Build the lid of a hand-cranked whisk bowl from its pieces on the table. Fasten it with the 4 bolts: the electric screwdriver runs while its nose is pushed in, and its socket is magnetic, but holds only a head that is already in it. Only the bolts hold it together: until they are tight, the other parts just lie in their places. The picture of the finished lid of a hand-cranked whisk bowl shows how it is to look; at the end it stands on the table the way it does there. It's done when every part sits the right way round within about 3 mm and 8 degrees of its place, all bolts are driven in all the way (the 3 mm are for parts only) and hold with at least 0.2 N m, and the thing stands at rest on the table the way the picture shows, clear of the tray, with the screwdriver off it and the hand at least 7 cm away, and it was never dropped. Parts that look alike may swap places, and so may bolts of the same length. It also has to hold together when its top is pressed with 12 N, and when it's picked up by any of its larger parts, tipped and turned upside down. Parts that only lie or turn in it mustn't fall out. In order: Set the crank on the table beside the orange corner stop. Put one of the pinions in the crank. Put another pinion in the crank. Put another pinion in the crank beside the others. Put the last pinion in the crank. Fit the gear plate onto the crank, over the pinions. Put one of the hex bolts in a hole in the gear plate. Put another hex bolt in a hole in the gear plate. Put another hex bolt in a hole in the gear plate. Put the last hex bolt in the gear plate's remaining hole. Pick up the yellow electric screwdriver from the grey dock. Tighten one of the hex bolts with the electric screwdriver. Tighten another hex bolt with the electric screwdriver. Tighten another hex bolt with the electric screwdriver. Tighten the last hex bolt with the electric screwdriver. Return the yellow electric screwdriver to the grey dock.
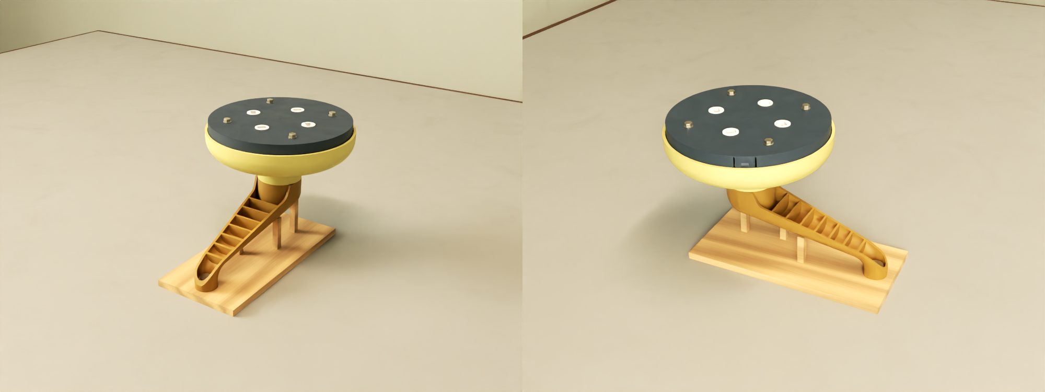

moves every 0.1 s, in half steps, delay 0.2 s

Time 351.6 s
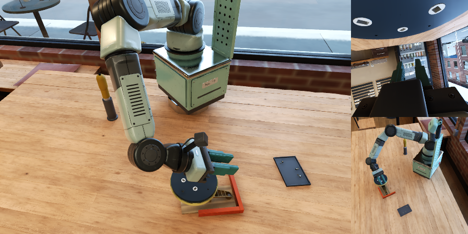C542 R536621339588544517481499598026e470539386

R593540550491482533500
R589544552489482534500
R583546553488482532500
R581550554485482531500
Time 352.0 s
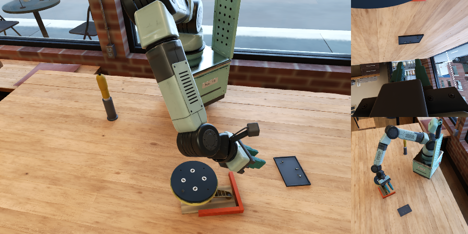C542 R554628347575562524470499595026e488531383

R582552555485482531500
R577556555485484531500
R572556553485484526500
R562556547486486524500
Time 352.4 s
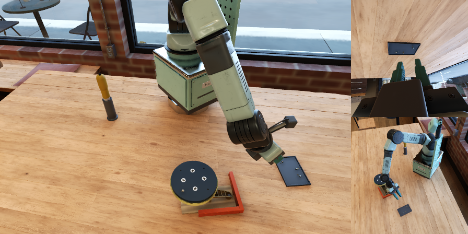C542 R573640359553581526457499590026e510528383

R549552537488488518500
R536542526490492513500
R521534517493496510500
R510524508
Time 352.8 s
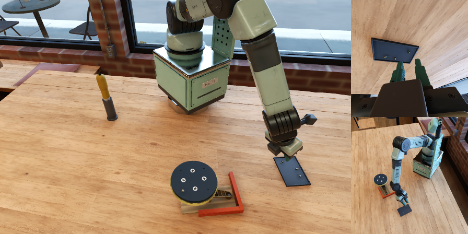C542 R587651369536591523448499585026e532530386

R503514503
hold
hold
hold
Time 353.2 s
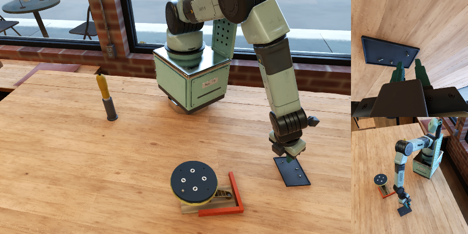C542 R589656371531593521446499584026e539532387

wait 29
R500504500500500500488
R500508500
R499512498
R499514498
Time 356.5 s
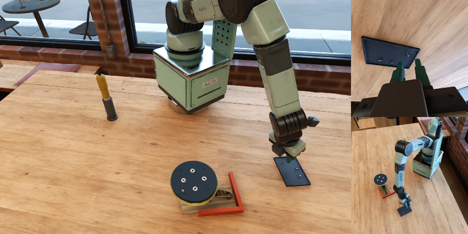C542 R590657371532593520447500585026e539533387

R500516500
R500512500
R500506500
R500502500
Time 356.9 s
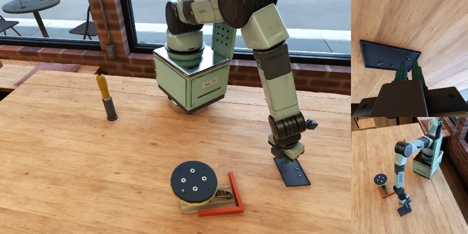C542 R589659371532593520447500585014e539535386

hold
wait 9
R500502500
hold
R500502500
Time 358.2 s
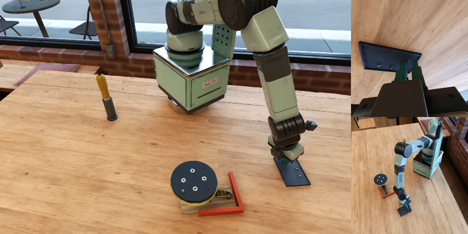C542 R589660371532593520447500585014e539536386

R500502500
R500504500
hold
R500502500
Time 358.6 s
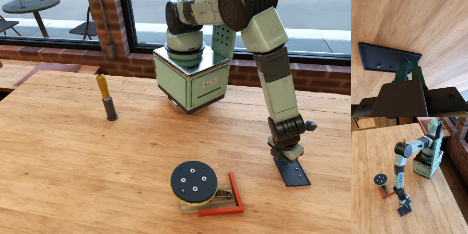C542 R589661371532593520447500585014e539536386

R500502500
hold
R500502500
R500502500
R500500500
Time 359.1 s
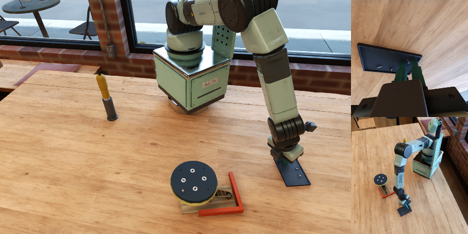C542 R589661371532593520447500585014e539537385

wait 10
R500500500500500500492
hold
hold
hold
hold
hold
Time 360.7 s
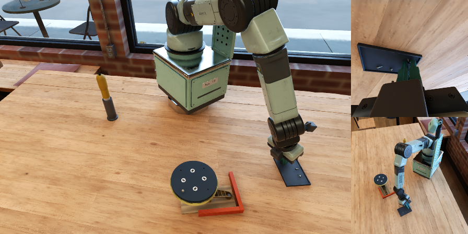C542 R589661371532593520447500585006e539537385

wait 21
R500498500
R500494500
R497484499
R492474497503502497500
R483462490506504493500
R470450483508508488500
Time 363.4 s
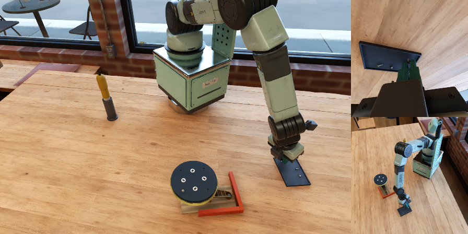C542 R589660371532593520447500585006e539536386

R456440476510510483500
R441434467513514475500
R431432463516516471500
R425434464517518468500
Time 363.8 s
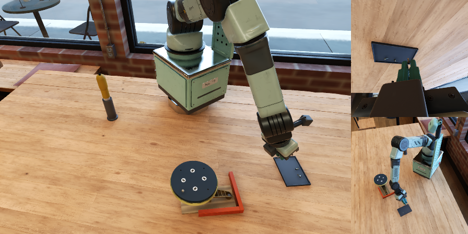C542 R582648367542587524452500588006e527530384

R422436463514518467500
R416438463513518466500
R412438465513518466500
R414442469513518466500
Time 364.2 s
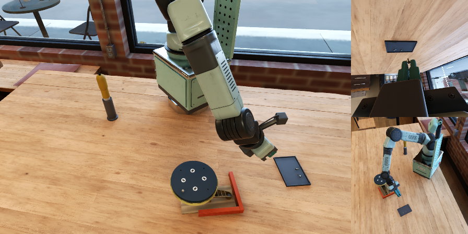C542 R566635359564573525463501593006e500528383

R408444467512518464500
R409446468510518465500
R405452470508518464500
R404462473508518464500
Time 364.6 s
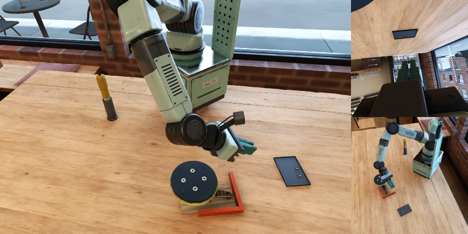C542 R550624354580556521474500597006e476530387

R403478475506516464500
R400494477504516465500
R397508480503518463500
R398520482503518463500
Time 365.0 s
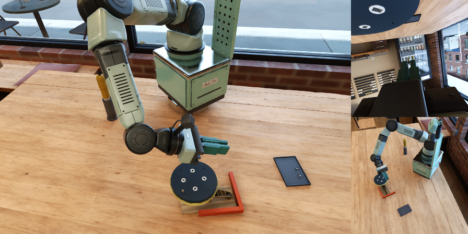C542 R528615347595530511488501599006e458537393

R410528485501516469500
R423534489501514473500
R442534493499510478500
R461532496501506487500
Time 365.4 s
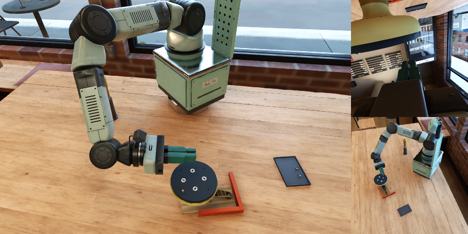C542 R508619344600507500500501600006e444554399

R477526497501504493500
R490518498
R500510500
hold
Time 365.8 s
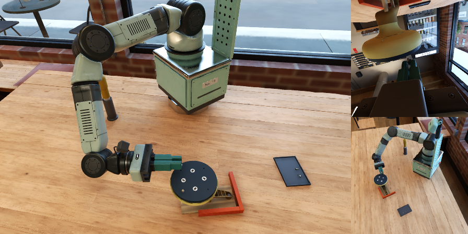C542 R500625343600498495505500600006e440566401

hold
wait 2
Re507494492
hold
hold
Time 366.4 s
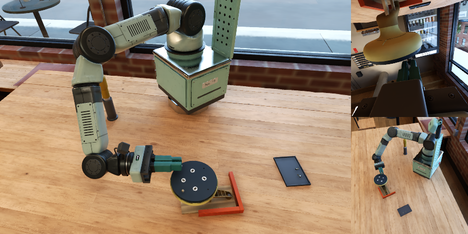C542 R500626343600498495505500600006e440567401

hold
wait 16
R500502500
hold
R500502500
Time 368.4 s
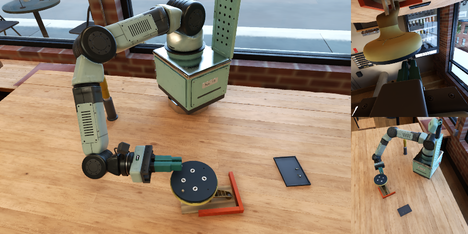C542 R500626343600498495505500600006e441566400

R500502500
R500504500
hold
R499502498501500497500
R499502498
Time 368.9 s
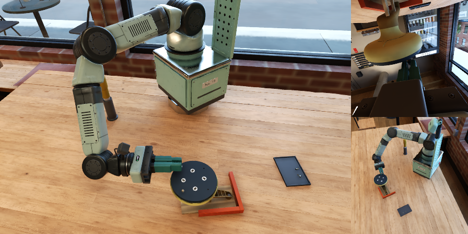C542 R500627343600498495505500600006e441567400

hold
R500502500
hold
R500502500
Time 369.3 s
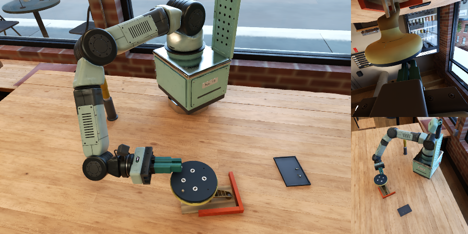C542 R500627343600496495505500600006e441568400

R500502500
hold
hold
hold
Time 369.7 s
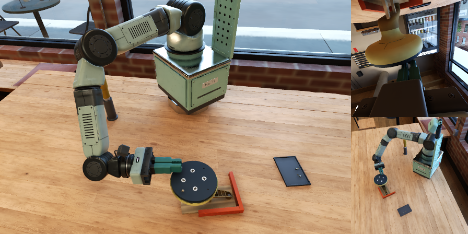C542 R500628343600496495505500600006e441568400

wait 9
R500502500
hold
R500502500
R500502500
hold
R500502500
R500504500
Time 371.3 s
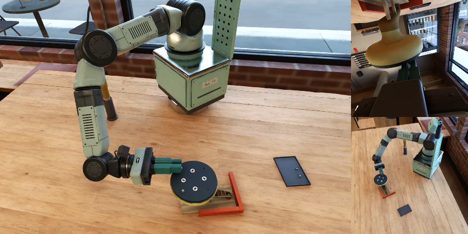C542 R500628343600497495505500600006e441569399

hold
hold
R500502500
hold
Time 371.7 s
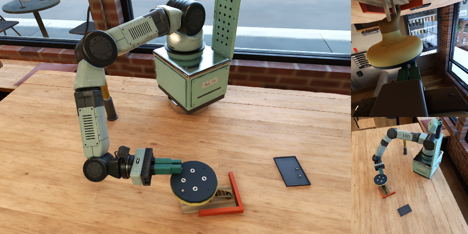C542 R500629343600497495505500600006e441569399

R500502500
hold
hold
hold
hold
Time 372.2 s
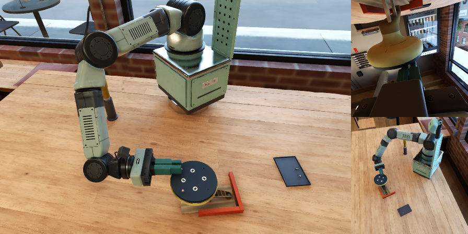C542 R500629343600497495505500600006e441570399

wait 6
R500500500500500500507
hold
hold
hold
hold
hold
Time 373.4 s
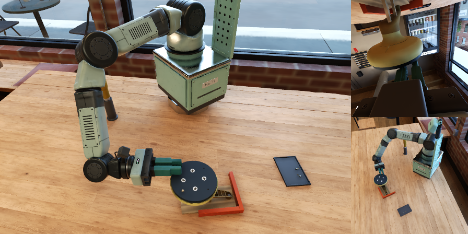C542 R500629343600497495505500600013e441570399

hold
hold
hold
hold
